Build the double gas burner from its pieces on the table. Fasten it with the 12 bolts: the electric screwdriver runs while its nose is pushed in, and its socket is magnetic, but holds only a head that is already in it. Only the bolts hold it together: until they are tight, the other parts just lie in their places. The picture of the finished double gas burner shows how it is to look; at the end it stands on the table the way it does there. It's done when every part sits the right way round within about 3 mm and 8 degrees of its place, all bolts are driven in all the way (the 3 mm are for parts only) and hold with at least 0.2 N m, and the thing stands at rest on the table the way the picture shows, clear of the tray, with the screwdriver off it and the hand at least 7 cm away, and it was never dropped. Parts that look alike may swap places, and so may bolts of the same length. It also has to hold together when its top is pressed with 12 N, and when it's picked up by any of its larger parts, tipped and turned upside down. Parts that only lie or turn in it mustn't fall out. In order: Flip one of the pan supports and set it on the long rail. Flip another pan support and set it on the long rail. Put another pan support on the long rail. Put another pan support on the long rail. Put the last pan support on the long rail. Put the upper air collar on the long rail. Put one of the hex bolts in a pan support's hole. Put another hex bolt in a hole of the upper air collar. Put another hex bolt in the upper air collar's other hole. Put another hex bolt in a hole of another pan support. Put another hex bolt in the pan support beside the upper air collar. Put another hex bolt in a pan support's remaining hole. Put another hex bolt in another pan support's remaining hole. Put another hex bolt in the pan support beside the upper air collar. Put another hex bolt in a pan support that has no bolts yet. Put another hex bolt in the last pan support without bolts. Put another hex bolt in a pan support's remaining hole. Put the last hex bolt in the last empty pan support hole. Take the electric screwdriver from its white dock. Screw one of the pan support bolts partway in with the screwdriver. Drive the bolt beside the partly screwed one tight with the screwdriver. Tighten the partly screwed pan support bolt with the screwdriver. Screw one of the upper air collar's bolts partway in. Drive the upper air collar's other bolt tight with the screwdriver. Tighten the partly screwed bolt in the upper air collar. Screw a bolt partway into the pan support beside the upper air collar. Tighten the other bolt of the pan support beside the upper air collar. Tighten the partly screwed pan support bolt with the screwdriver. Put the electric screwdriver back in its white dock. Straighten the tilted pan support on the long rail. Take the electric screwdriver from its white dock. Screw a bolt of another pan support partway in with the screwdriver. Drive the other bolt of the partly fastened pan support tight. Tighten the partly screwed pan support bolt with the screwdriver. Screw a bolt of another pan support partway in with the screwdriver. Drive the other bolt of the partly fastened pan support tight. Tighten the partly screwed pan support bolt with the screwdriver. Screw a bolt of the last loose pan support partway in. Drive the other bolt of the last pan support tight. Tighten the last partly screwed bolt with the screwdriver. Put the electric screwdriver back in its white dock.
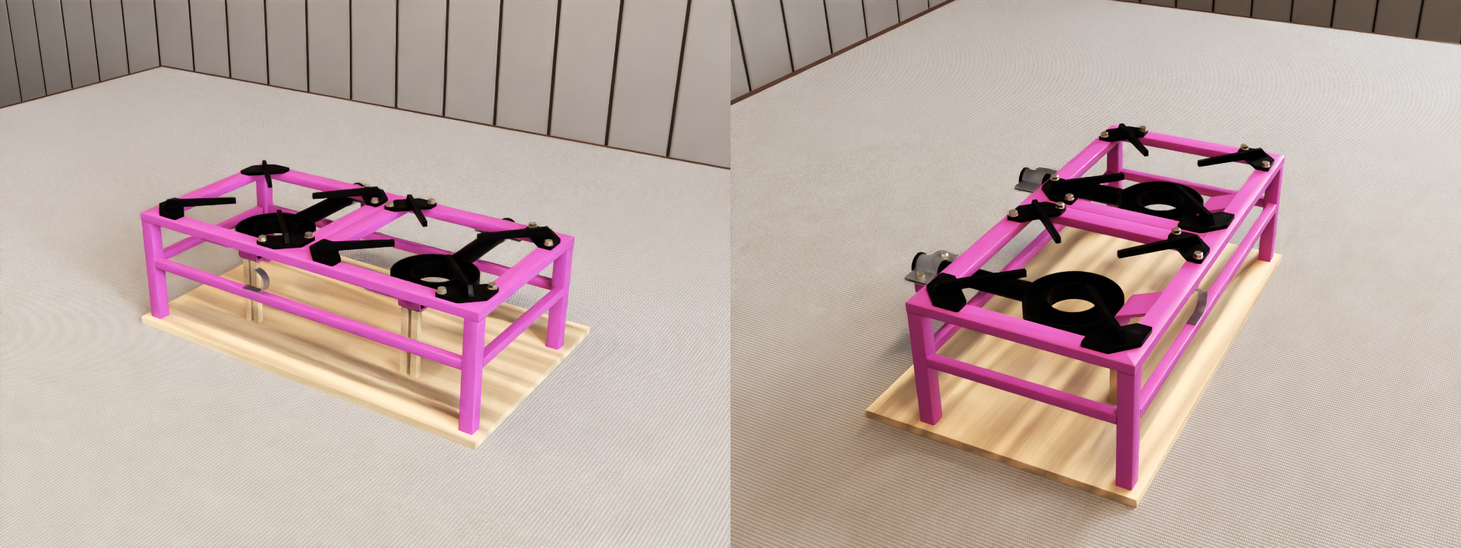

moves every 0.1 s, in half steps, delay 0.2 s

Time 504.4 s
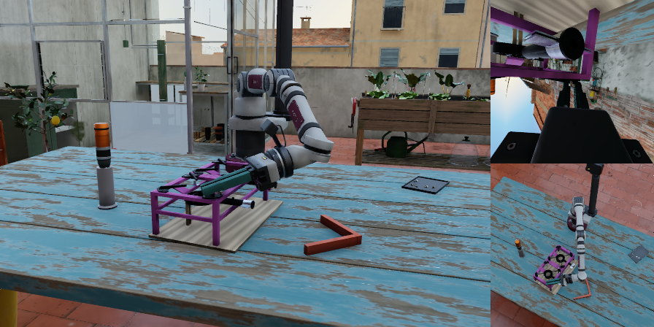C514 R482557445408528472530503405006

hold
hold
hold
hold
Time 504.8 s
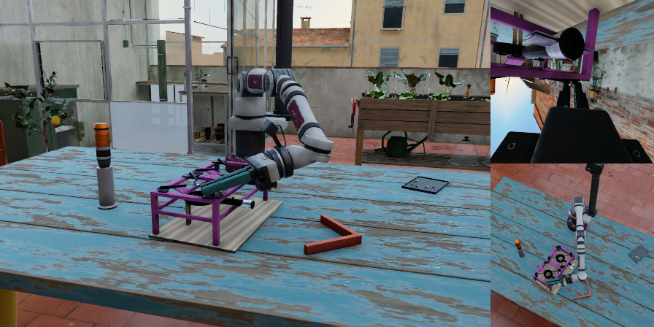C514 R482557445408528472530503405006

hold
R500502500
hold
R500502500
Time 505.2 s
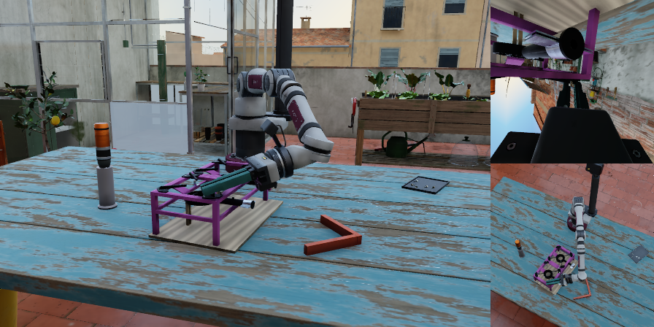C514 R482557445408528472530503405006

hold
hold
hold
hold
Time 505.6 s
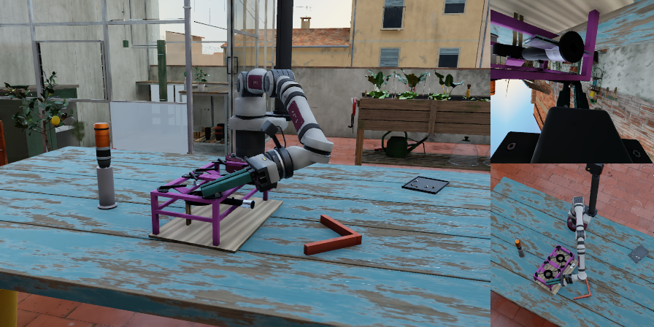C514 R482557445408528472530503405006

R500500500500500500514
R500500500500500500504
hold
hold
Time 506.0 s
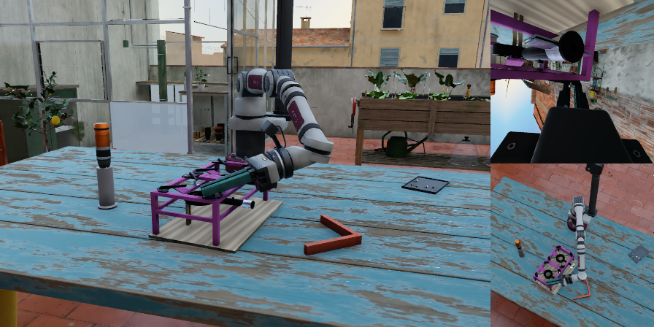C514 R482557445408528472530503405006

hold
hold
hold
hold
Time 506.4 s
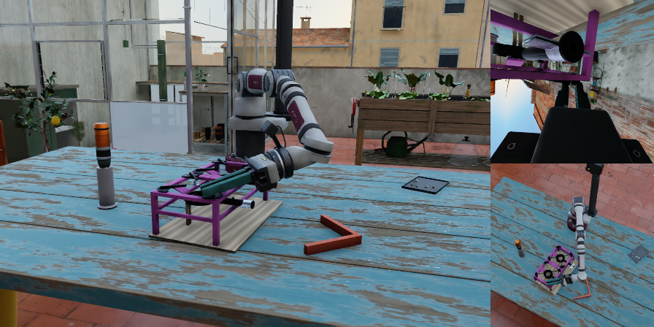C514 R482557445408528472530503405010

hold
hold
hold
hold
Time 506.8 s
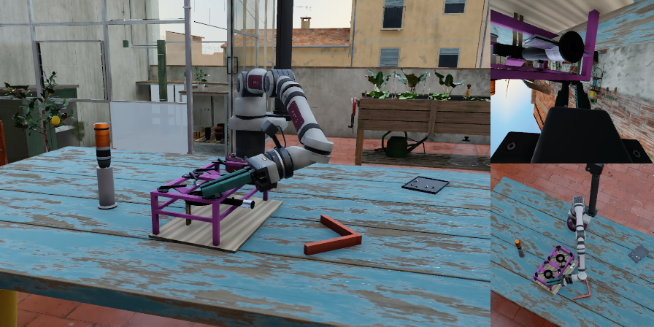C514 R482557445408528472530503405010

hold
hold
hold
hold
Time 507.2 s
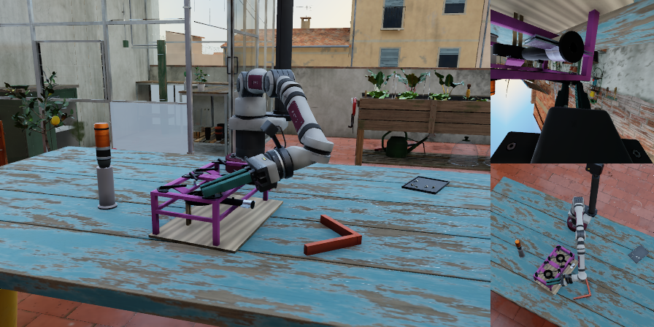C514 R482557445408528472530503405010

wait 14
R500496500
R505478505499500498500
R516462512501502496500
R545470527501504489500
R574488541504508484500
R590506551505508482500
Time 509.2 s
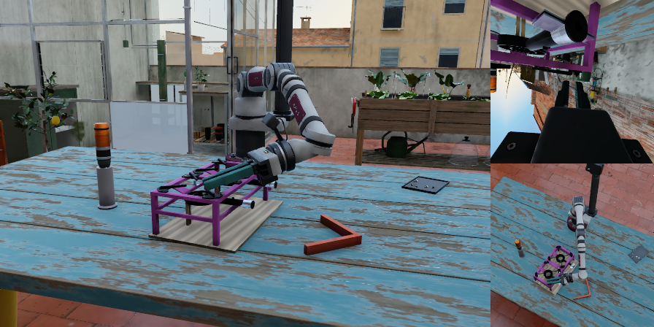C514 R483553446409530472530502405010

R595518556505508480500
R595520556505510480500
R593520557507510479500
R590520560506508477500
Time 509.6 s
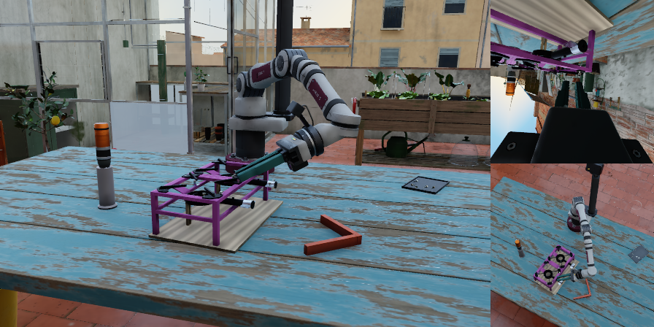C514 R502553456412542477526501403010

R587522563508508477500
R589524562508508477500
R590524561508508477500
R588524560508506477500
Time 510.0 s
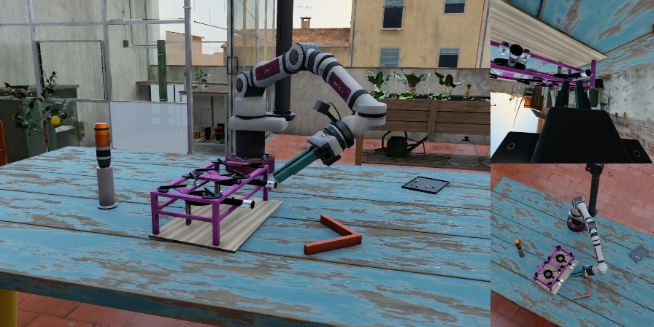C514 R519557467418554483521501402010

R587522558507506475500
R589522558507504475500
R593522557508504477500
R592520559508502477500
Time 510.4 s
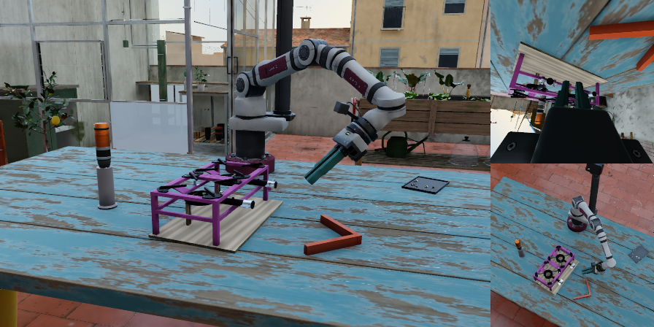C514 R541562482429569490517503401010

R588518560508502477500
R586516561508502477500
R587516563508502477500
R587514564508500477500
